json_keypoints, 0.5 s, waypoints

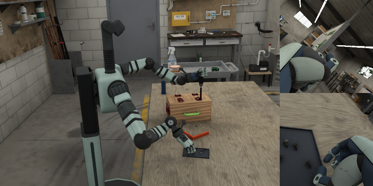R 421 -368 27, 28 9 -96, 31 -95 0, 3, tips 15 28 90, 15 51 92, 5 36 62, -8 34 55. L 674 -9 369, 13 -95 30, -95 -21 -25, 0, tips 33 -53 86, 17 -30 65, 5 -27 62, -8 -25 56. Base. Camera -135 -1635 892, 20 92 -34, 97 -23 -5
{"right": {"points": [388.0, -378.1, 141.7, 417.8, -356.6, 26.9, 424.9, -378.4, 26.9], "thumb": [14.6, 28.1, 90.2], "index": [15.1, 50.7, 91.7], "middle": [5.5, 36.5, 62.5], "ring": [-8.3, 33.8, 55.4]}, "left": {"points": [658.5, 104.4, 333.4, 664.6, -11.2, 366.6, 683.5, -7.1, 371.5], "thumb": [32.7, -53.4, 86.1], "index": [16.6, -29.8, 64.9], "middle": [4.8, -27.2, 61.6], "ring": [-7.6, -25.1, 56.3]}, "base": [0.0, 0.0, 0.000]}

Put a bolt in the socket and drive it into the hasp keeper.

{"right": {"points": [388.8, -377.5, 142.0, 418.6, -356.1, 27.2, 425.7, -377.8, 27.2], "thumb": [14.7, 28.2, 90.2], "index": [14.9, 51.0, 91.5], "middle": [5.3, 36.6, 62.3], "ring": [-8.3, 33.9, 54.7]}, "left": {"points": [657.9, 103.7, 325.9, 665.1, -11.8, 359.1, 684.0, -7.5, 363.9], "thumb": [28.3, -63.5, 79.9], "index": [16.5, -36.8, 42.3], "middle": [4.6, -38.0, 44.2], "ring": [-7.4, -36.8, 42.2]}, "base": [0.1, -0.3, 0.000]}
